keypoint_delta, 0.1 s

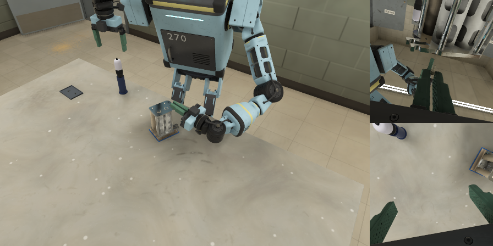R -303 492 1013, 0 100 0, 94 0 -35, 110. L -43 675 848, -80 -19 57, -59 4 -81, 6. Base. Camera 853, 0 67 74, 100 0 0

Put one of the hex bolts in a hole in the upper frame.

R500500500 L496512503504493505497494495 B500500500
